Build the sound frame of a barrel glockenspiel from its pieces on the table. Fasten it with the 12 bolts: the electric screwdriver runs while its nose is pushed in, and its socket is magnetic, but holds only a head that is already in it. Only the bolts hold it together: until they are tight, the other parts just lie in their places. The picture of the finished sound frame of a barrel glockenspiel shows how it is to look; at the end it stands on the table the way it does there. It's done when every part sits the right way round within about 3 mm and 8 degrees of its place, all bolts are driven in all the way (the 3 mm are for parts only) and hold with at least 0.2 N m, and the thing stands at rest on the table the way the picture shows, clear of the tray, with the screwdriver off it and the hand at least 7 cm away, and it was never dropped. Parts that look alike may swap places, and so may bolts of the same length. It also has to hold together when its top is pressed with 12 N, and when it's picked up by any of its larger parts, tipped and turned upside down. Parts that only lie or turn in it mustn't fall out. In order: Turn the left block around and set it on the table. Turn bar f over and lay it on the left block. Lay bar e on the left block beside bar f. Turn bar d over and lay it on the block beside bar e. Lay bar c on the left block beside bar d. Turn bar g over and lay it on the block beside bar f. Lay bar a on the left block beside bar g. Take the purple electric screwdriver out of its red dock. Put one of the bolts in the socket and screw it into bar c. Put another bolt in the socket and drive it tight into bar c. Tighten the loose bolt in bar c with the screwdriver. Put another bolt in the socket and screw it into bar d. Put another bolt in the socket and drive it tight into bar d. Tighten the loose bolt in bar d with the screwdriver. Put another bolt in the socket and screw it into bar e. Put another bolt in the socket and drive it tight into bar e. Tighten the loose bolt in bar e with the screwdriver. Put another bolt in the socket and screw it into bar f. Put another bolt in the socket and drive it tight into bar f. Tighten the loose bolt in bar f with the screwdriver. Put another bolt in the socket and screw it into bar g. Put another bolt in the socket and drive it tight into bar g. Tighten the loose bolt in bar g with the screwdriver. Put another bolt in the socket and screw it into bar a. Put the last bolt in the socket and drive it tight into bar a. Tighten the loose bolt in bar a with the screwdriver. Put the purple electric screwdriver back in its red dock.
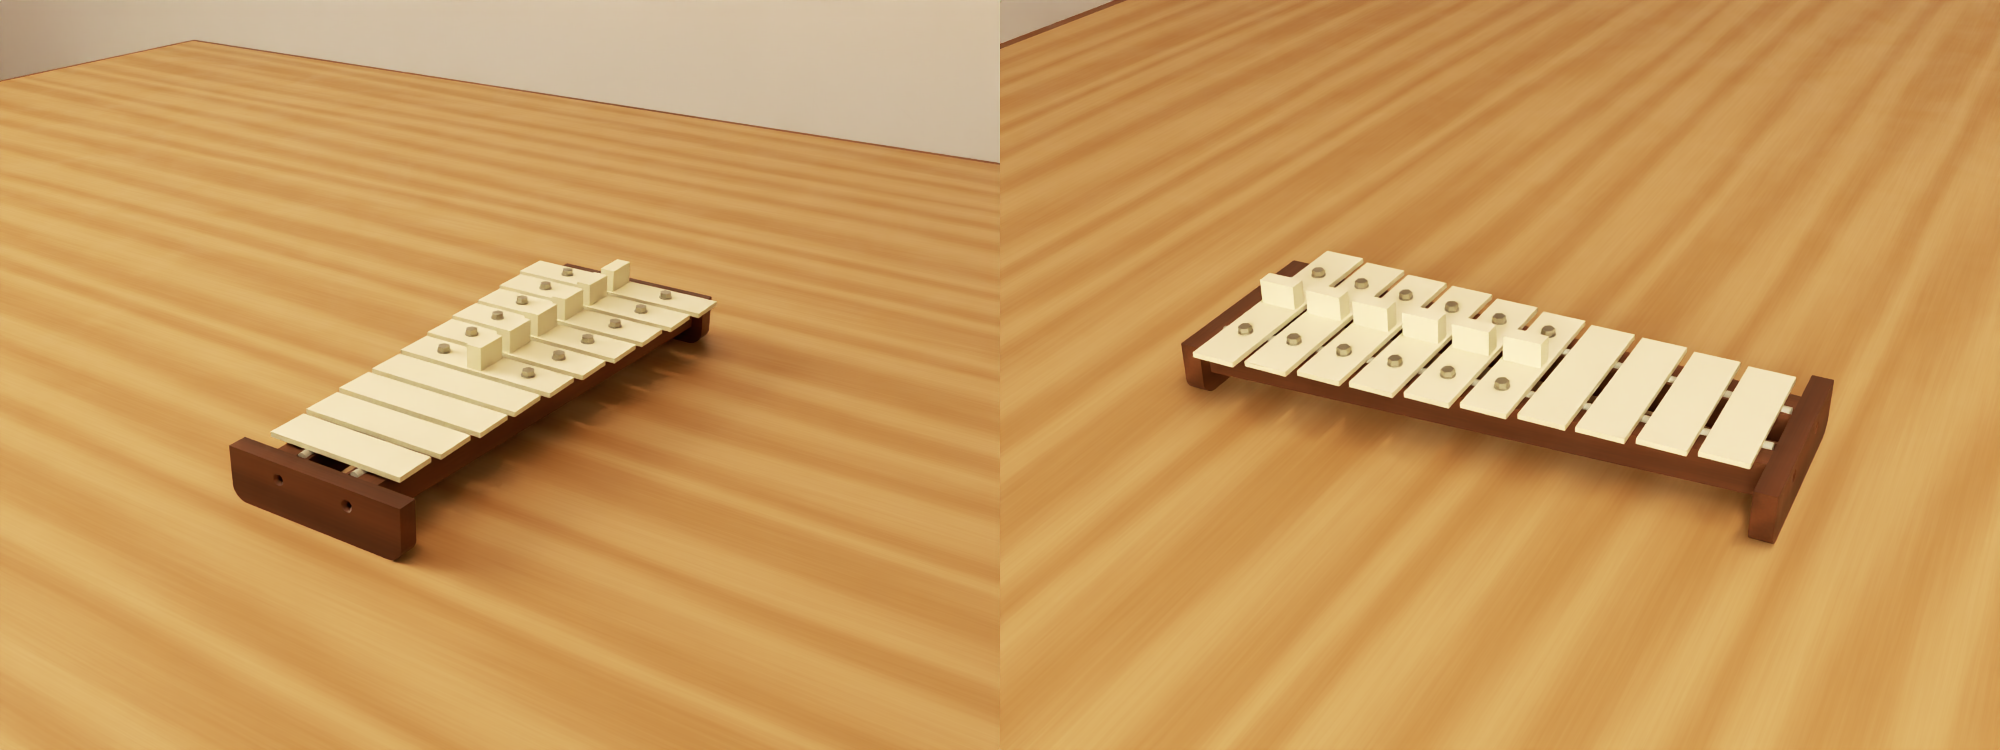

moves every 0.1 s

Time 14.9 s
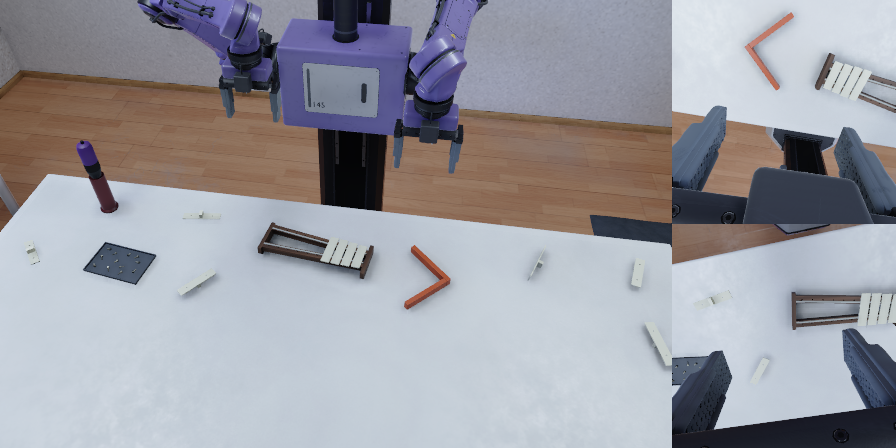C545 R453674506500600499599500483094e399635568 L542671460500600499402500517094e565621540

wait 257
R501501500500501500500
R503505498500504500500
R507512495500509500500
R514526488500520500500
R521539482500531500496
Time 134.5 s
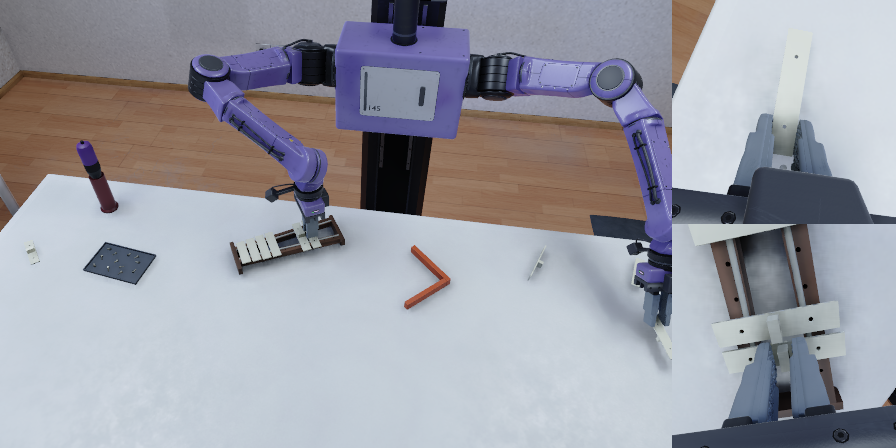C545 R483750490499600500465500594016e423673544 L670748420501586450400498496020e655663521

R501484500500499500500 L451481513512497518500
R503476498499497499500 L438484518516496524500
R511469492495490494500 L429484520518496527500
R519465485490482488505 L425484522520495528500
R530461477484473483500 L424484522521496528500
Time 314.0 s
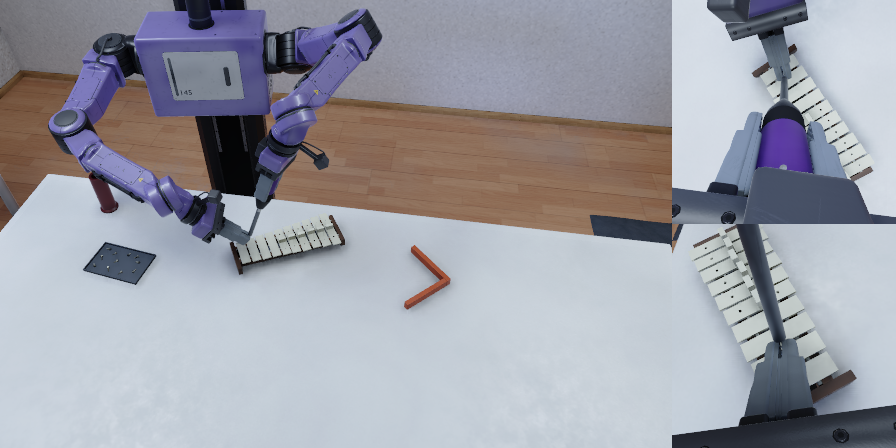C545 R445743477574567501502500400001e338698528 L460704477464593500539515591037e512650554

hold
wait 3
L500499501
hold
hold
hold
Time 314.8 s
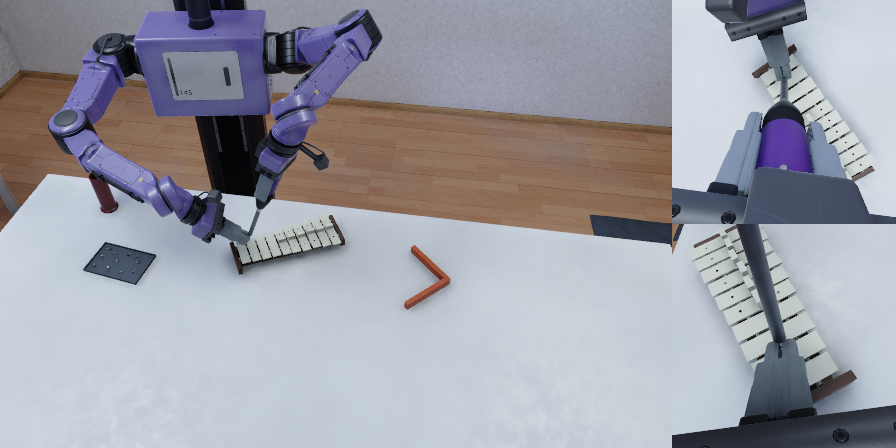C545 R445743477574567501502500400001e338699528 L460704477464593500539515591037e512650554

hold
hold
hold
hold
hold
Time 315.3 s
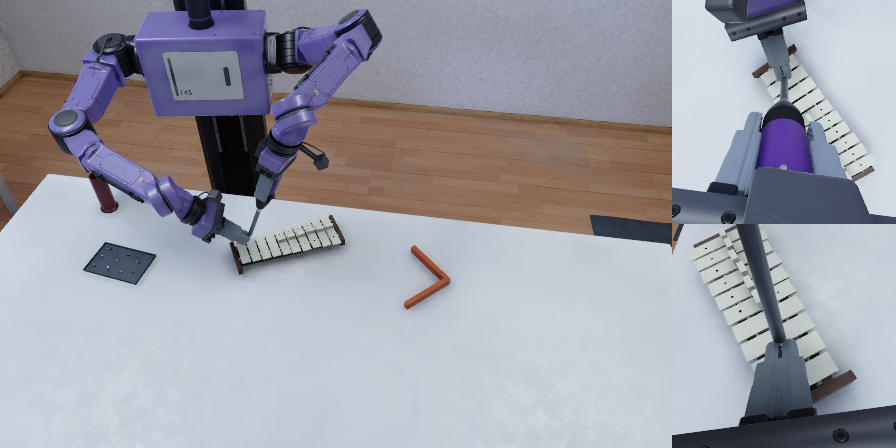C545 R445743477574567501502500400001e338699528 L460704477464593500539515591037e512650554

hold
hold
hold
hold
hold
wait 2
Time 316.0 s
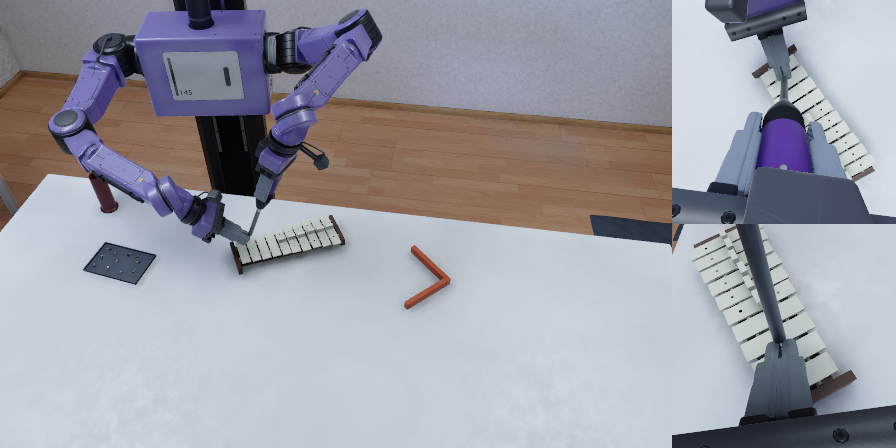C545 R445743477574567501502500400001e338699528 L460705477464593500539515591037e512650554

hold
hold
hold
hold
hold
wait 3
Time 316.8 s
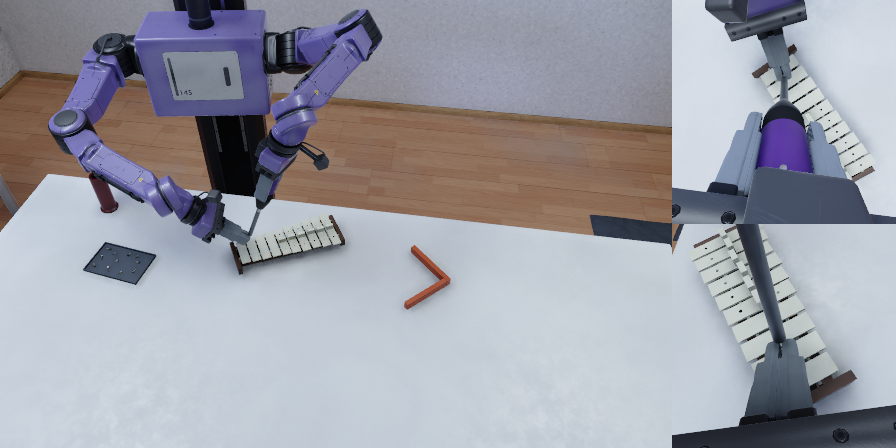C545 R445743477574567501502500400001e338699528 L460705477464593500539515591037e512650554

hold
hold
hold
hold
hold
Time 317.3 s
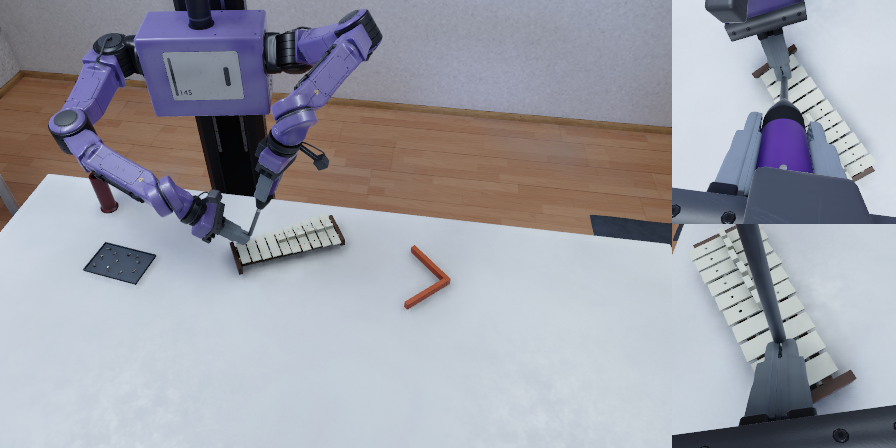C545 R445743477574567501502500400001e338699528 L460705477464593500539515591037e512650554

hold
hold
hold
hold
hold
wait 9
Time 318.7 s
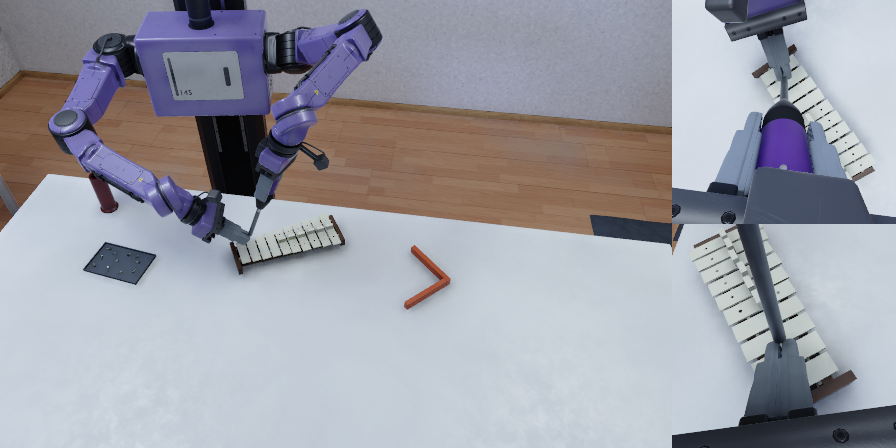C545 R445743477574567501502500400001e338699528 L460705477464593500539515591037e512650554

hold
hold
hold
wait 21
R500501500500500500515
R500501500500500500508
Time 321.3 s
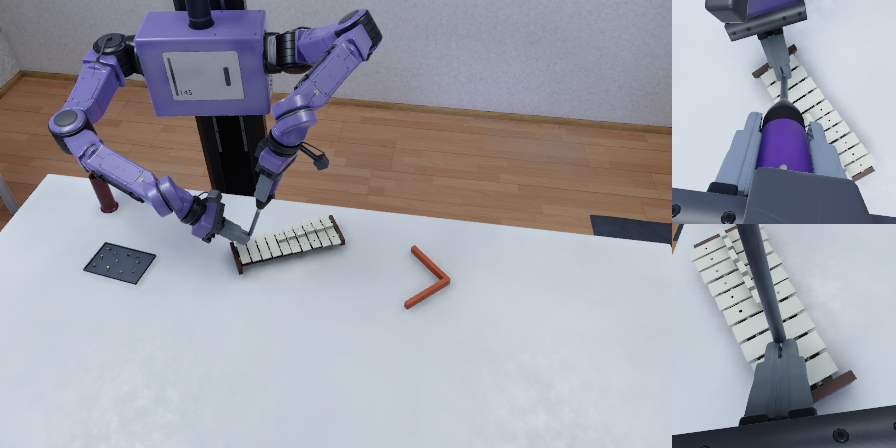C545 R444743477574567501502500400006e338699528 L460705477464593500539515591037e512650554

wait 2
R500499501
hold
R497499501
R493498501499500501500
R481498500498499504500 L501499501
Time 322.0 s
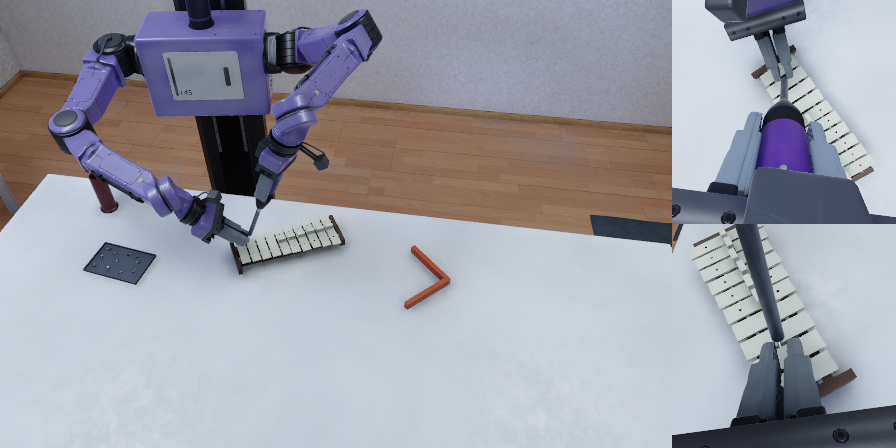C545 R444743477574567501502500400008e337699528 L460705477463593500539515591037e512651554

R465500500495497510500 L503498503500500499500
R448503500493495517500 L512499510500498496500e508499508
R434506501490493524500 L525500521501495491500
R425507501489492528500 L539502533502493486500
R421507501489490531500 L549503542502491483500
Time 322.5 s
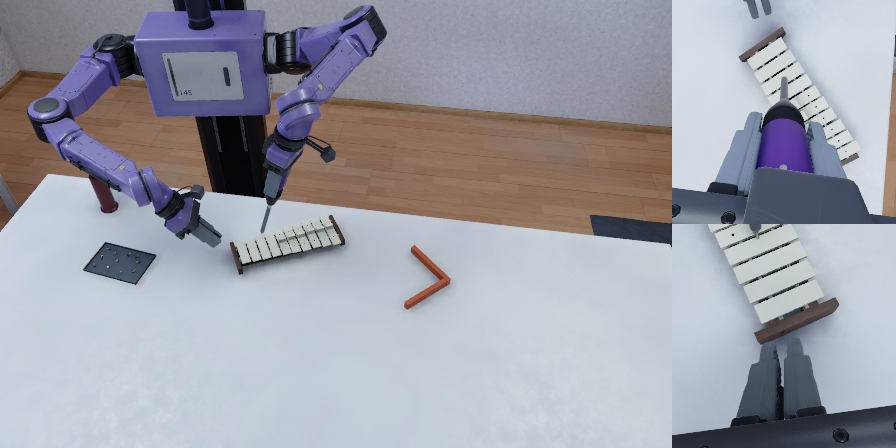C545 R423744477557582497509490401008e326689530 L466705482471596500536511593037e516649560

R420507500490489532500 L554503546502490481500
R419507499491489532500 L554503546502490481500e524496541
R418507499492489533500 L547504540502491484500
R417506500493489533500 L535508529502494488500
R417506501494488533500 L523511518
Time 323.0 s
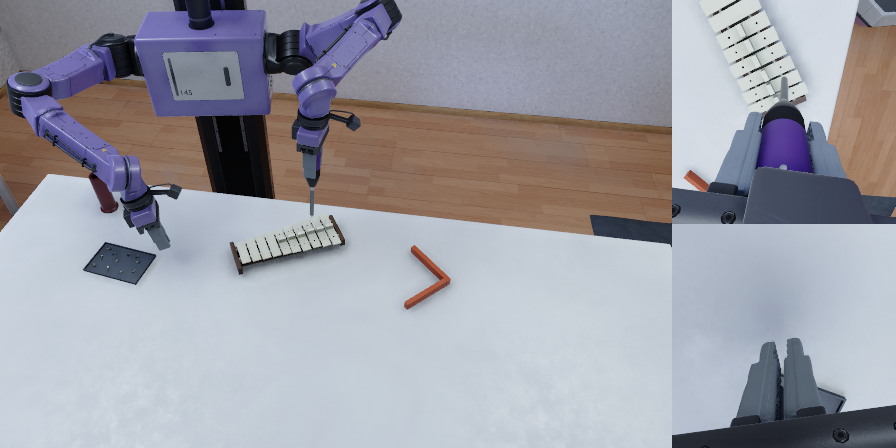C545 R390747477516598490530485406008e318675534 L487707500495600499525502597037e526648575

R418506502495488533500 L513512509
R422506502496489532500 L507509504
R429505502497490530500 L503505501
R444507502498492524500
R464513502499495516500
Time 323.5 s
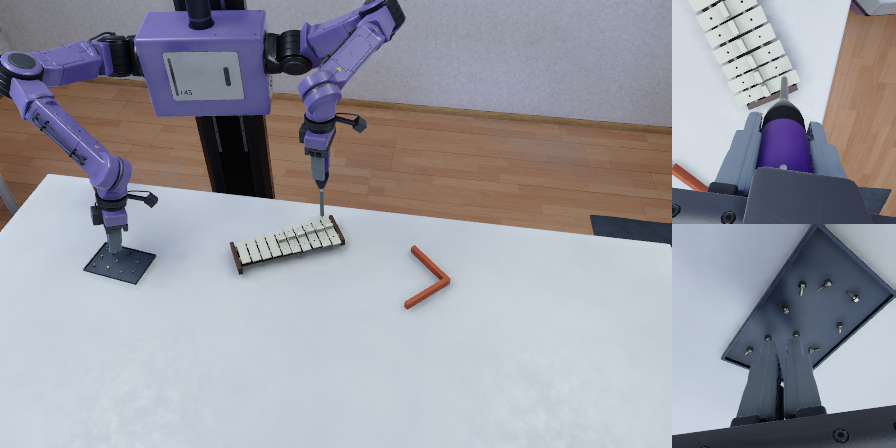C545 R359750477477596483549496413008e314666538 L490711502497600500525500597037e528650577

R482515501 L501499500
R493512500
R498506500
R500502501
hold
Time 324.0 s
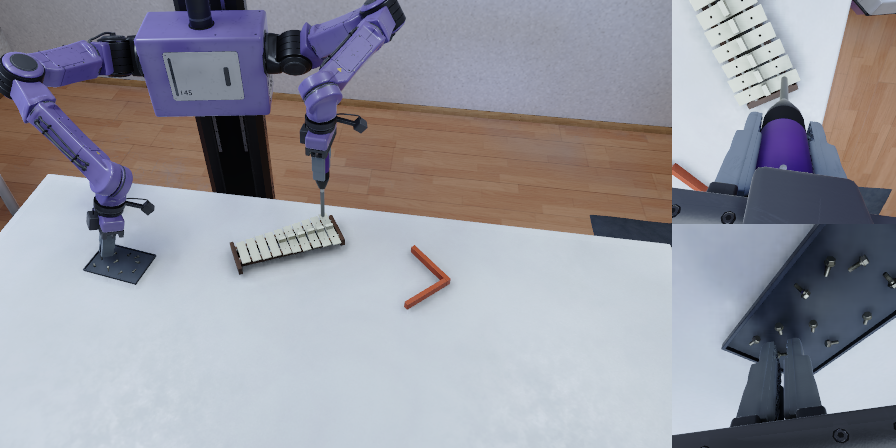C545 R355754477470594482551500414008e315666538 L491711502497600500525500597037e528650577

hold
hold
hold
hold
R500500501
hold
hold
R500500500
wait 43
L500499500500499499506
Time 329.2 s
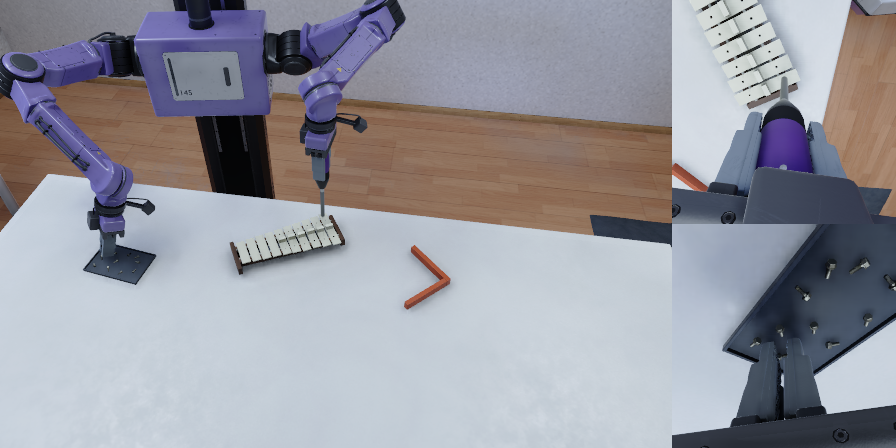C545 R355754478470594482551500414008e315666538 L491711502497600500525500597037e528650577

R500502500500501500500
R500503500500502500500 L502500500
R500505500 L503500500
R500505500 L504501500
R500505500 L503501499
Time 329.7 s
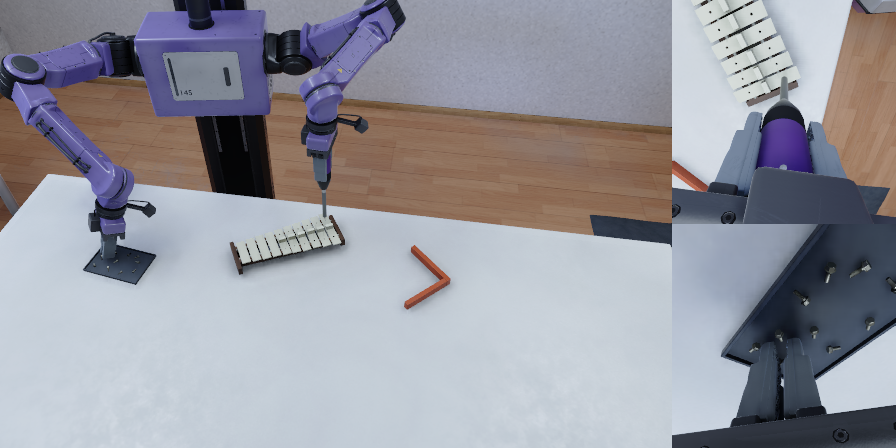C545 R355756477470594483549500413008e316667537 L492712501498600500524500597037e528650577

R500505501
L500501500
R500503501 L500500500
L500500500
L501500500499500500500
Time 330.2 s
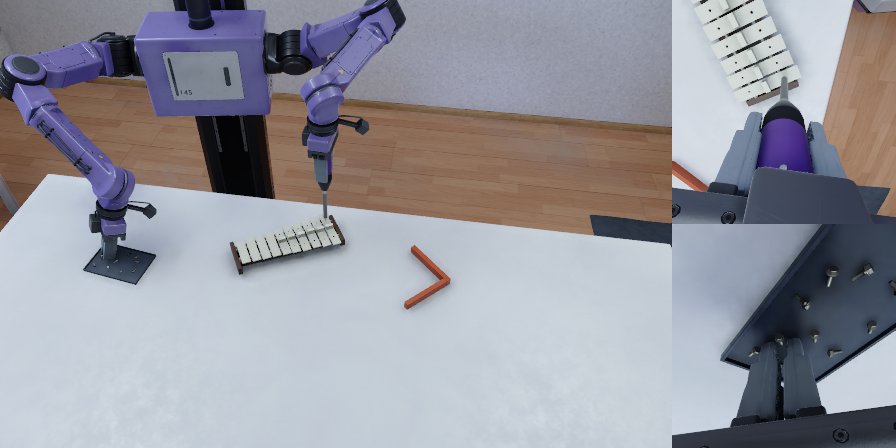C545 R355756477470594483549499413008e316668537 L492712501498600500524500597037e528650577

L502500502
R500502501501500500497 L501499503
L498499502
R500502500500500500497 L496499500
R500502500500500500500 L496499497
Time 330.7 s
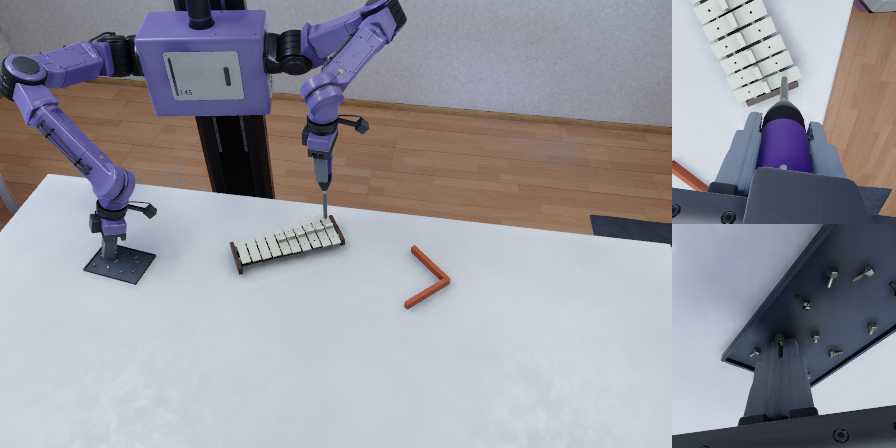C545 R355756478470594483549500413001e316668537 L492713502498600500524501597037e529650578

L498499496
R500502500500500500506 L502499497
L504499499
L503499503
hold
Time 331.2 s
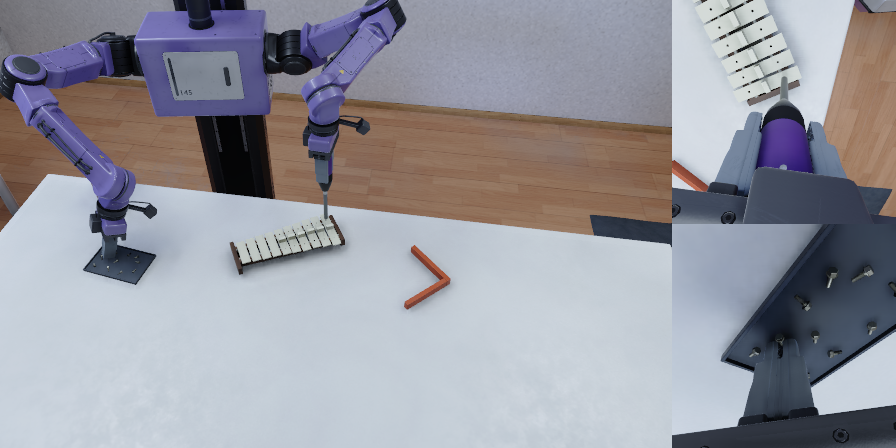C545 R356756478470594483549500413002e316668537 L492713501498600499524501597037e528650577

L498499502
L497499500
L498500499
hold
hold
hold
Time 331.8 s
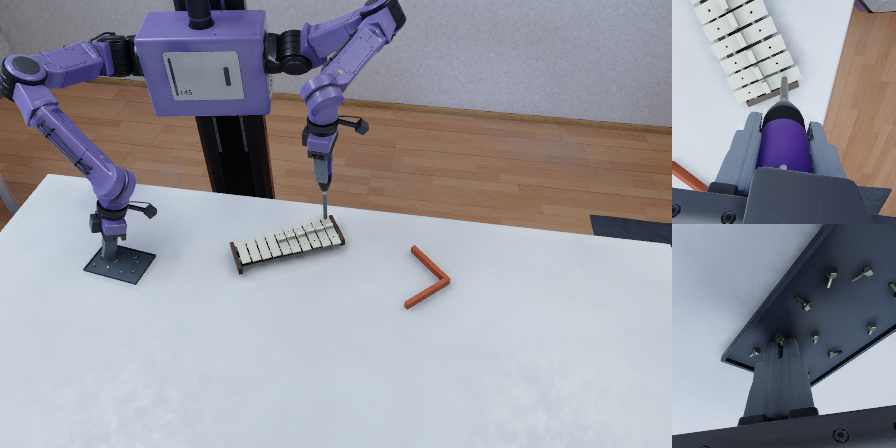C545 R356756478470594483549500413002e316668537 L492713502498600500524501597037e528650577

hold
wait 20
R499501500500500500492 L500499500500500500492
R499497500
R502492501500500499500
R510485501500501497500 L500500499
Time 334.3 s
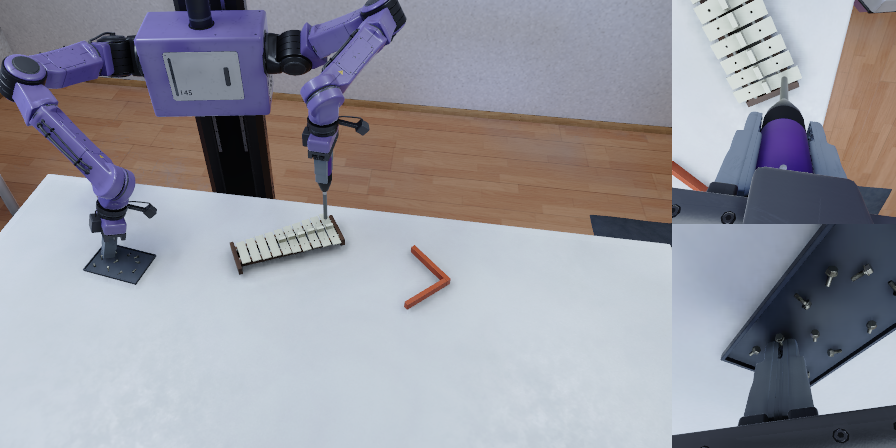C545 R356756478470594483549500413002e316667537 L492713501498600500524501597037e528650577

R522481501501502493500
R542484501501505486500 L500501500
R559490501502507481500 L500501500
R571495501502508477500 L501501500
R576497502503508475500
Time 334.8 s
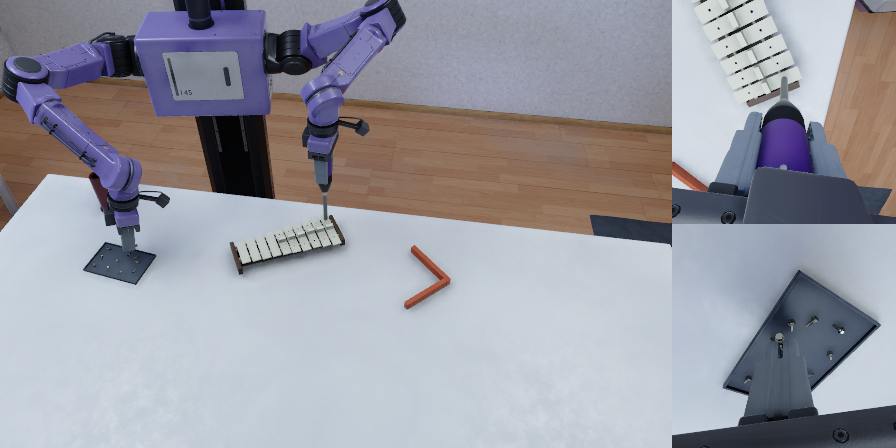C545 R373750478487598486542493410002e319668535 L492714501498600500524501597037e528650577

R578496502503509474500 L501500503
R580495503504509473500 L500500504
R580494503505509473500 L497500502
R579493503505509474500 L496500499
R578493503506508474500 L497501496
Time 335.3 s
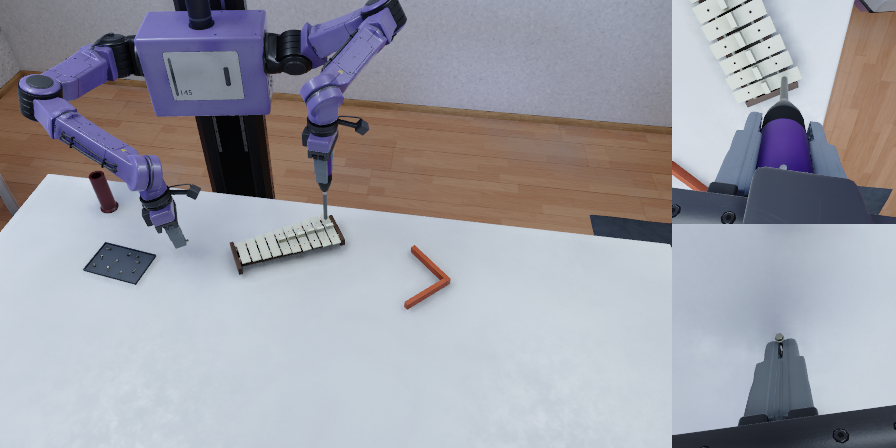C545 R406748479521597492526486404002e326678530 L492714502499600499524501597037e528650577

R577493503507508474500 L500501495
R577493503507508474500 L503500497
R577493503508509474500 L504500499
R577493502508508474500 L503500502
R576493501509508475500 L500500503
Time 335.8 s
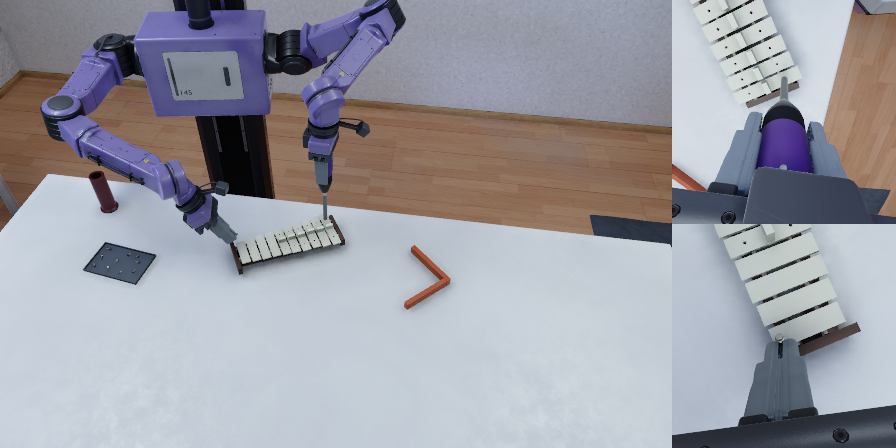C545 R438746481554584498511491401002e338690527 L492714501497600501524500597037e528650577

R570493501509507477500 L497501502
R560496502508506480500 L496501499e499501497
R542503502505504485500 L498500498
R524510501 L500500497
R511512500501501496500 L502500498
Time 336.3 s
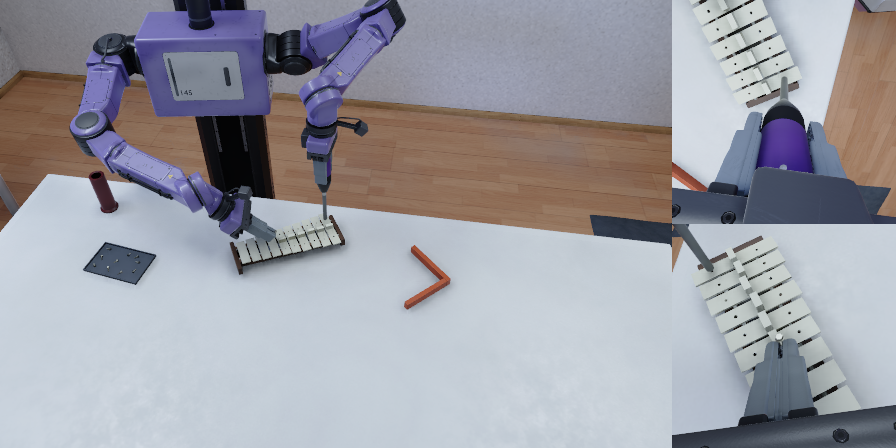C545 R460745482573568501502499400002e351701528 L492714501499600500524500597037e528651576

R504511500 L502500499
R502509500 L501500500
R501507500
R500506500 L499500500
R499505500
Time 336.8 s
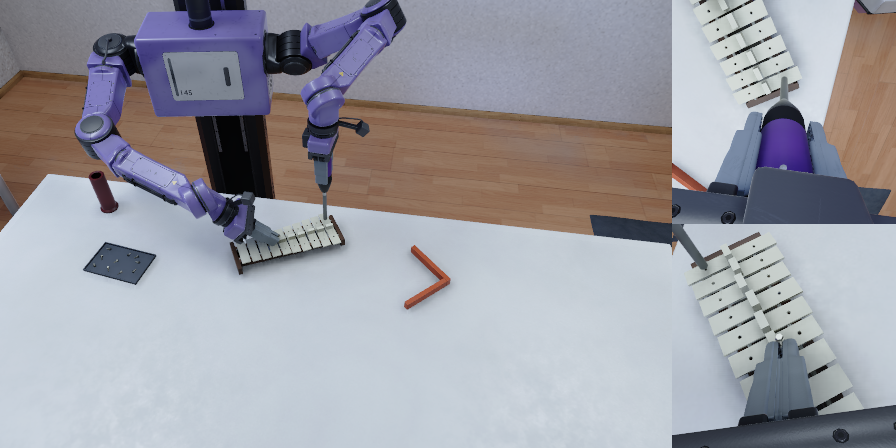C545 R461749482574567501502500400002e352703528 L492714501498600500524500597037e529651577

hold
hold
R499505500
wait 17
L500500499500500500490
L500502500
L500504500
L500506500
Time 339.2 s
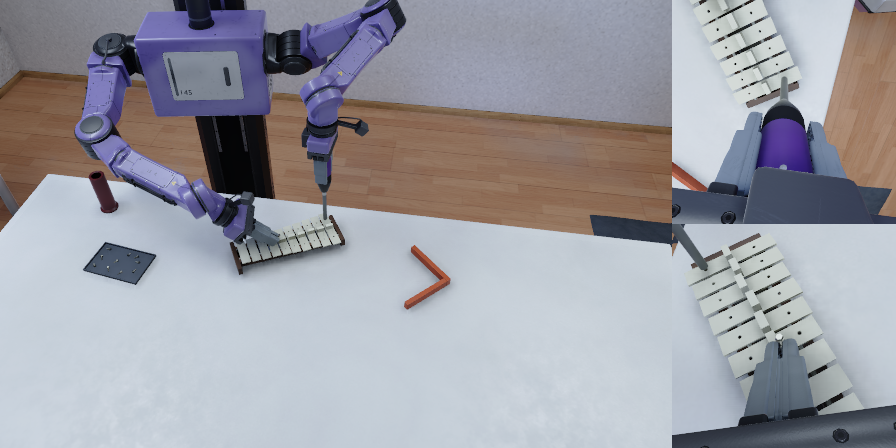C545 R461749482575567501502499400002e352703528 L492714501498600500524501597037e529651577

L500507500
L500507499
hold
hold
hold
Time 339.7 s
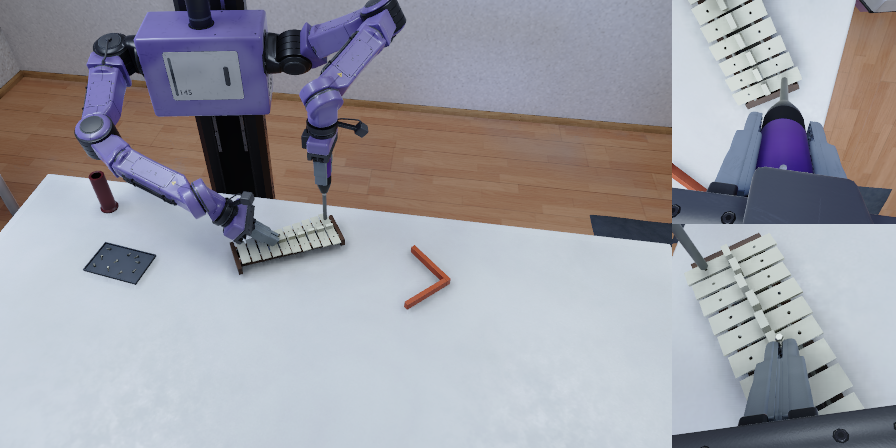C545 R461749482575567501502499400002e352703528 L492715502499600500524501597037e529651576

hold
hold
hold
hold
hold
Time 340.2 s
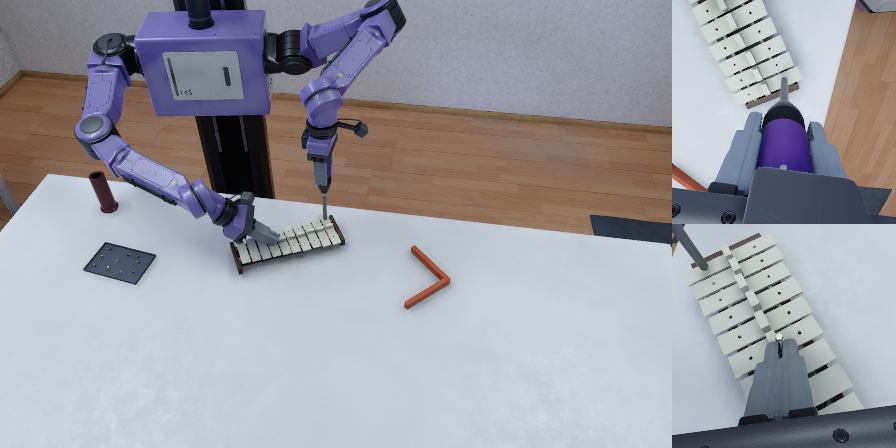C545 R461749482575567501502499400002e352703528 L492715501499600500524501597037e529651576

hold
hold
hold
hold
hold
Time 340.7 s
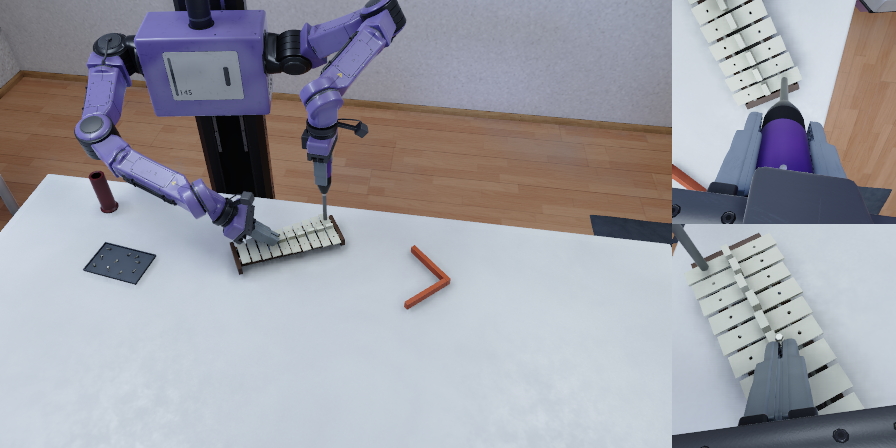C545 R461749482575567501502499400002e352703528 L492715501499600500524501597037e529651576

L501502499
L501500499
L501499499
L500499500
hold
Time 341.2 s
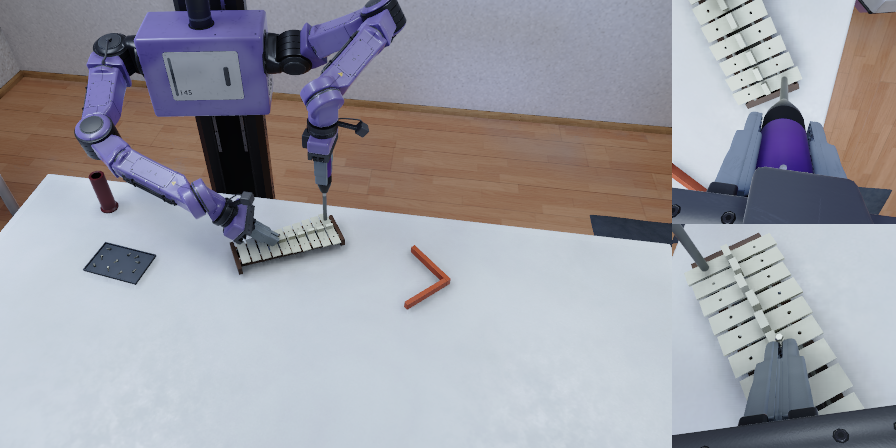C545 R461749482575567501502499400002e352703528 L492714501498600500524501597037e529651577

hold
hold
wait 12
L500499499
L500495499
L498488497500501500500
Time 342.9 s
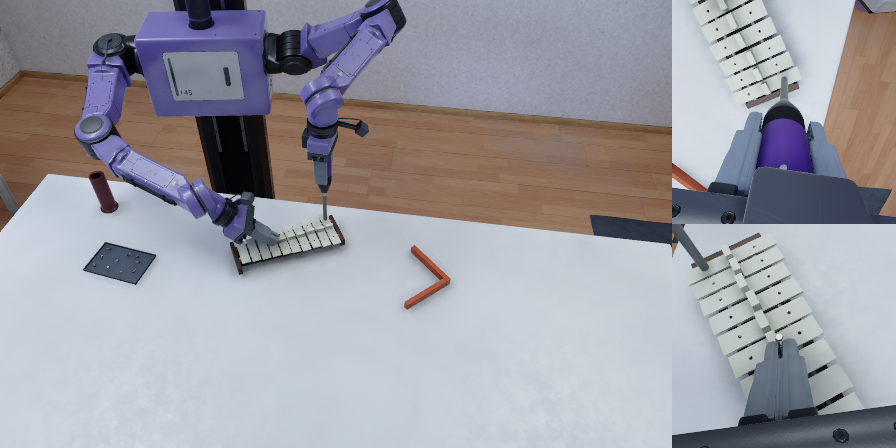C545 R461749482574567501502500400002e352703528 L492714501498600500524501597037e529651577

L490480494500502501500
R499503500 L478475488500503502500
R498499500 L462476478500505504500
R492495499 L449477470500507505500
R480491495 L442479466499508506500e464487462
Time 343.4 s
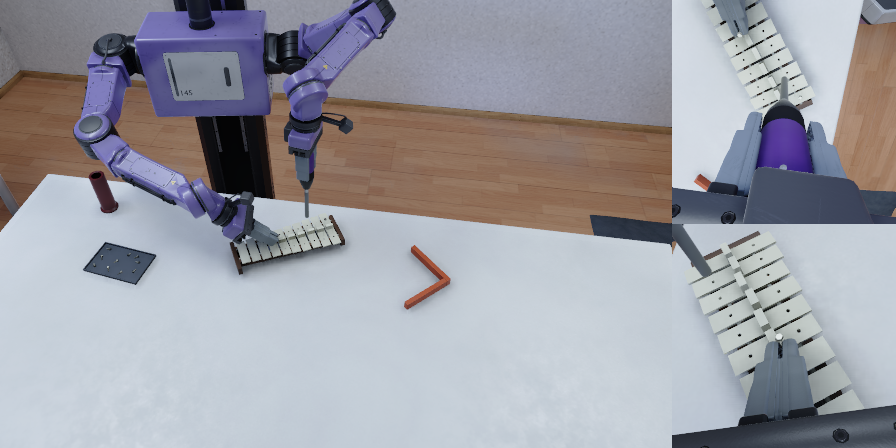C545 R460748481574567501502500400002e351703528 L479705494494600501530501595037e521645570

R468488492 L439479465498508506500
R458488489 L438479465498508507500
R460490489 L441481467498508506500
R470491492 L451488473499507506500
R484493496 L464495480499505504500
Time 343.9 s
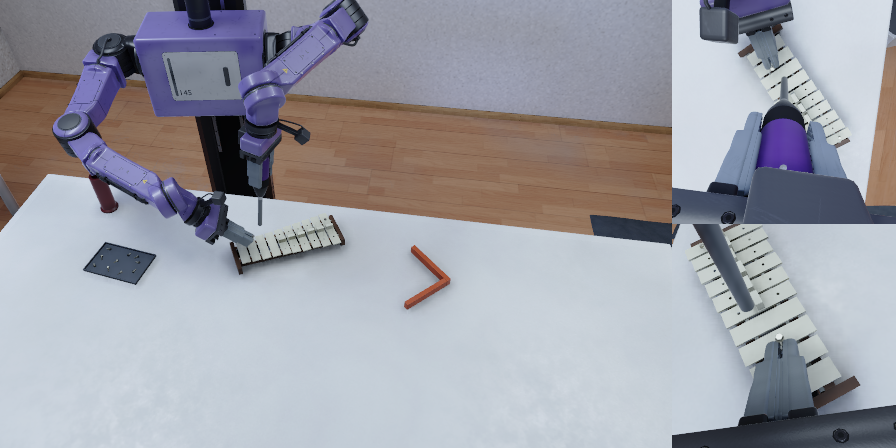C545 R445744477574567501502500400002e340701528 L456698480486599501540505591037e504642555

R494495500 L480502489
R499497501500500500500 L492505495
L498505499
R500499500
L500501501
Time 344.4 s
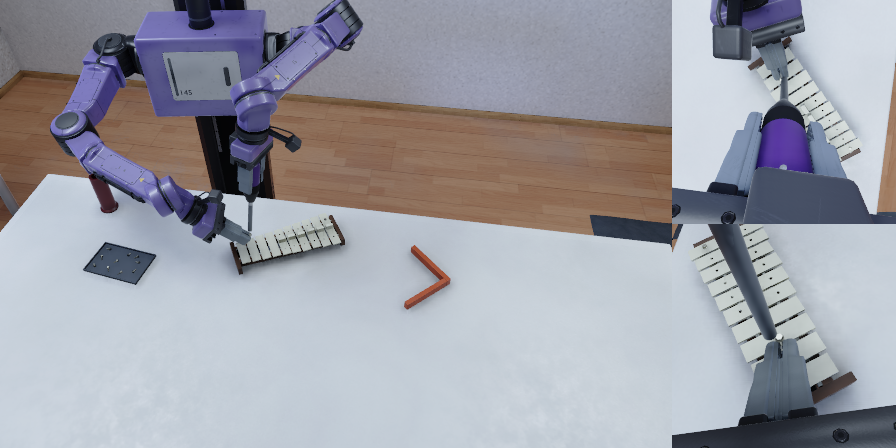C545 R445743477574567501502500400002e338700528 L452700478485599500541506591037e501643552

hold
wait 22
L499499500
L499499499
L498500498500500499500
L497500496500500497500
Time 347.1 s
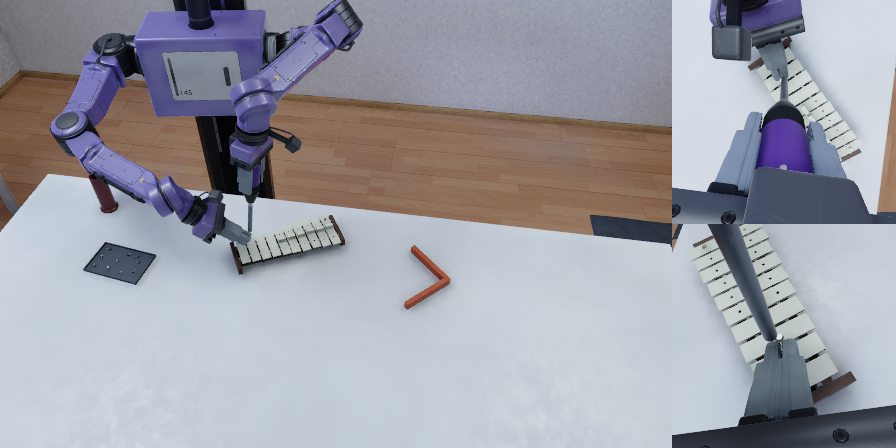C545 R445743477574567501502500400002e339700528 L452700478485599500541506591037e501643552

L496501496500500496500
L496501496500500496500
L497501498
L499501499
R500499501
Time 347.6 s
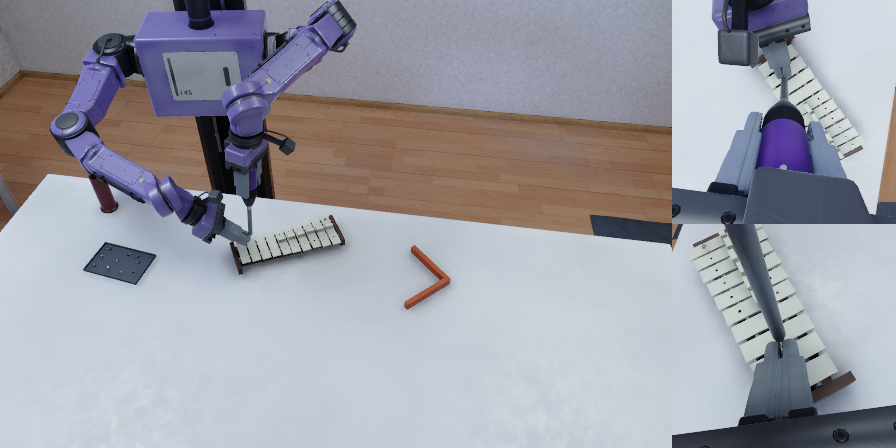C545 R445743477574567501502500400002e338700528 L451701476489599500542504591037e497643550

L501501500
hold
L501500503
L500500504
L498500503
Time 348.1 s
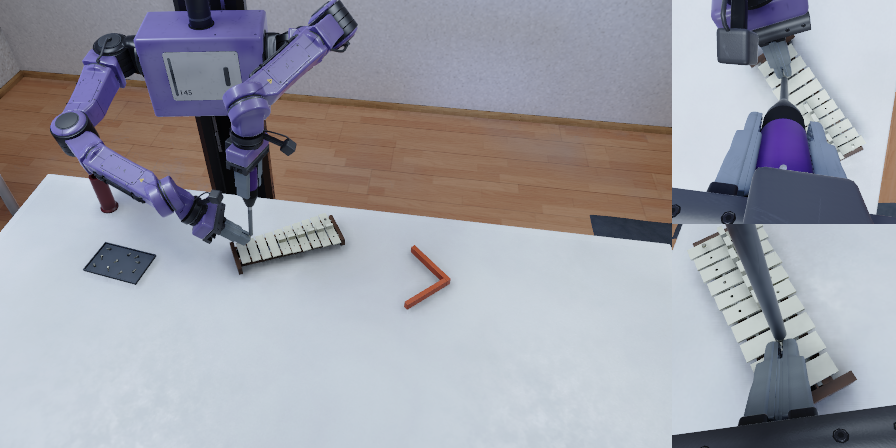C545 R445743477574567501502500400002e338700528 L451702477489599500541505591037e498643550

L496500501
L497500497
L499500496
L502500498
L503500500
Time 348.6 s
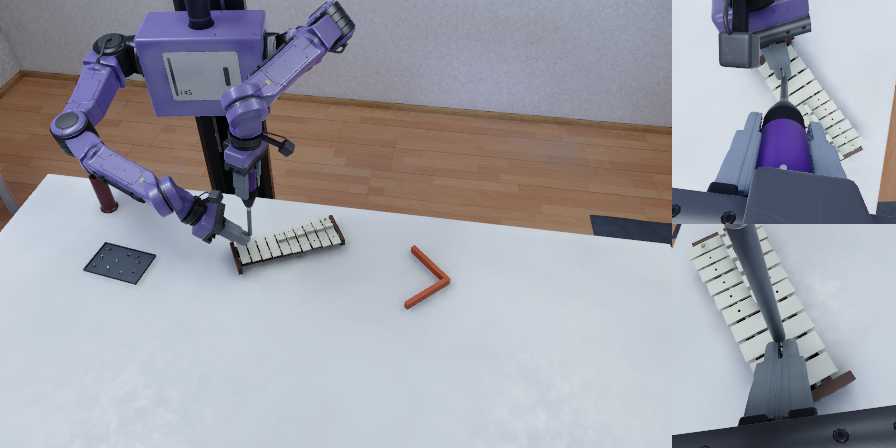C545 R445743477574567501502500400002e338700528 L451702476489599501542503591037e497643549

L503500503498500500500
L500500504
L498499503
L496499500
L498499498
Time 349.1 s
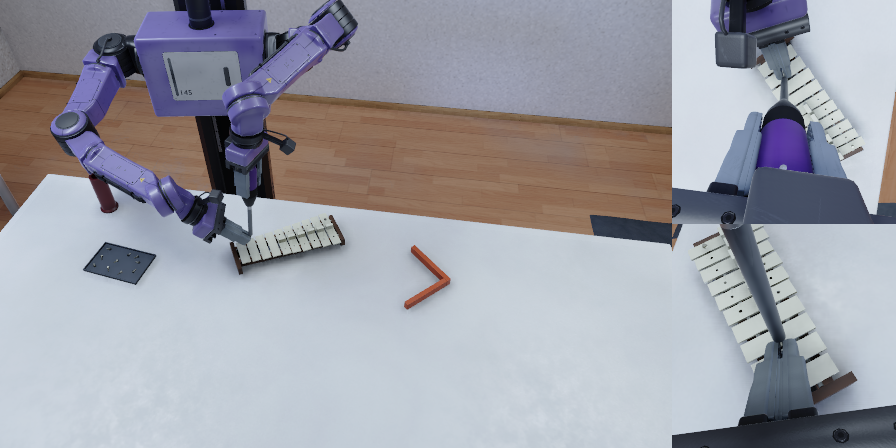C545 R445743477574567501502500400002e339700528 L451702477489599500542505591037e498643551

L499500497e500504496
R500499500 L501500499
L501500500500497500500
R500499501500500499500 L500500501500489500500
L499500501501478500500
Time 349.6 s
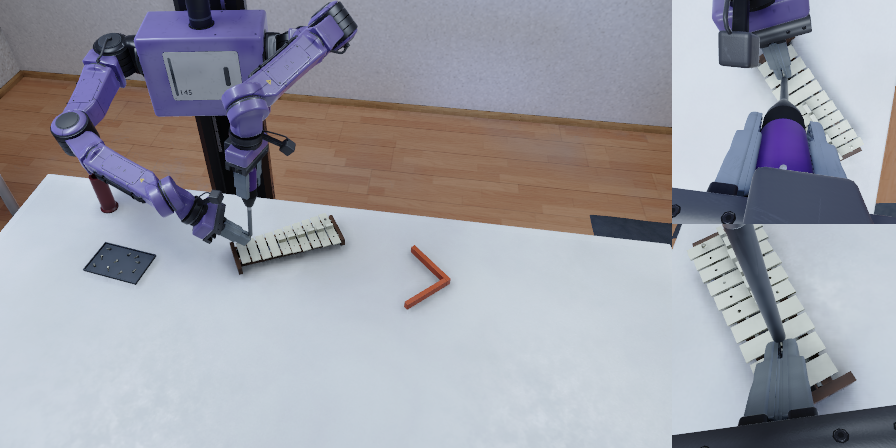C545 R445743477574567501502500400002e339700528 L451702477489599500538504592037e497643550

L498500501502467500500
L499500501503460500500
L499500501504456500500
L500499500504455500500
R500498500 L500499500504455500500
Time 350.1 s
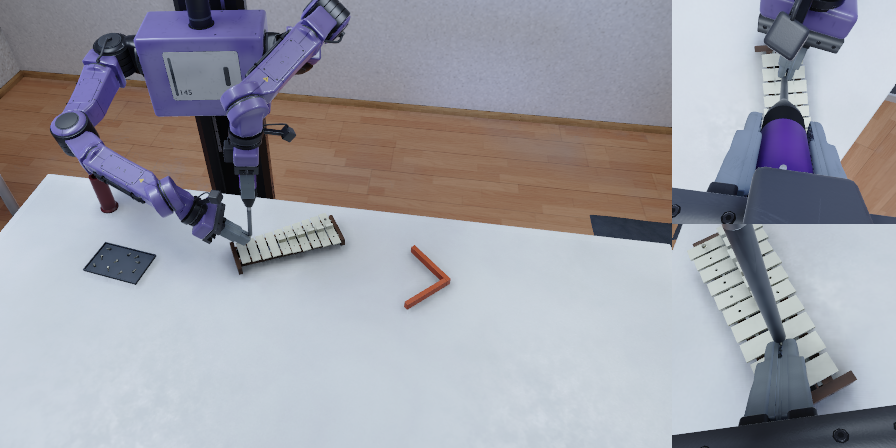C545 R445743477574567501502500400001e338700528 L451702477490599499484499599037e493639552

L500500500504455500500e488491504
L500500501504456500500
L500499500503460500500
L500499501502471500500
L499499500501483500500
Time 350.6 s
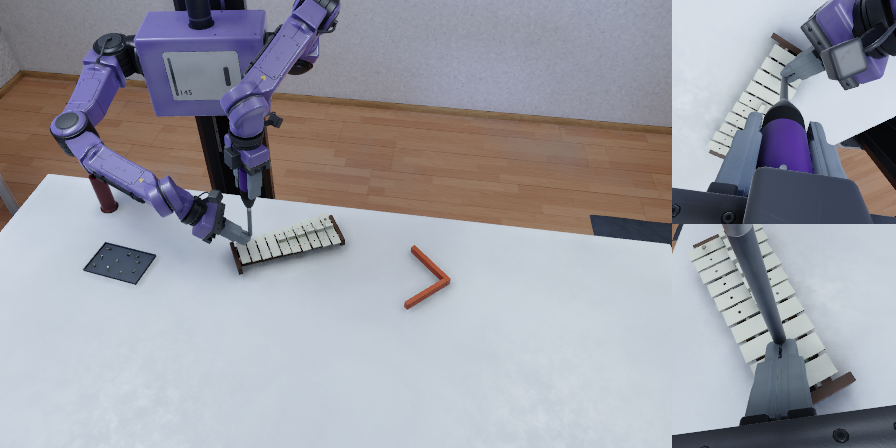C545 R445743477574567501502500400001e338700528 L451702477490599498432494573037e488635554

L499499500501492500500
hold
hold
hold
hold
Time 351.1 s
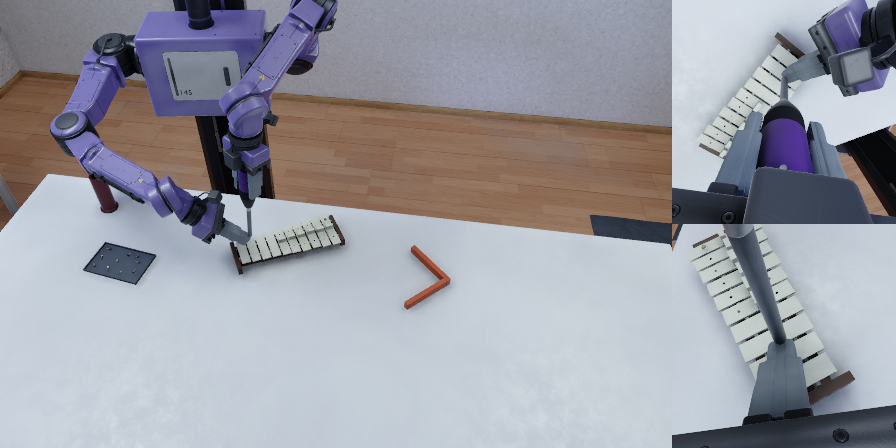C545 R445743477574567501502500400000e338700528 L450702477490600498427494568037e487634554

hold
hold
hold
hold
R498500500 L500499501
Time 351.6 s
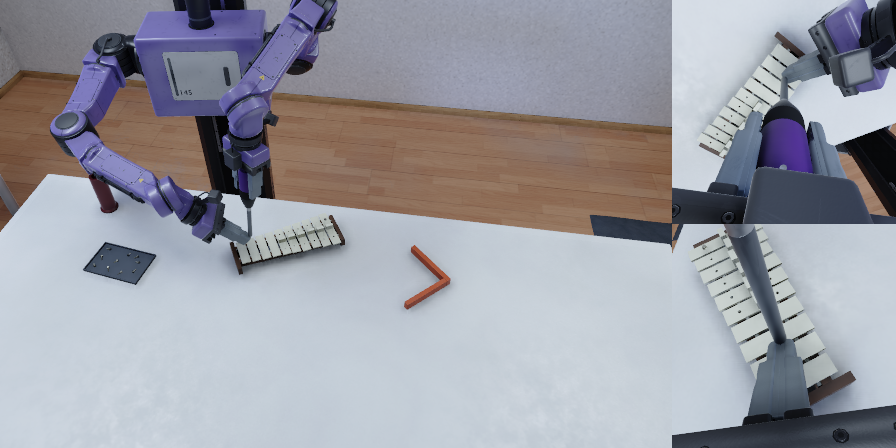C545 R445743477574567501502500400000e338700528 L451702477490600499427494568037e487635554

R496500500
R493500500
R491500500
R492500500
R494501500
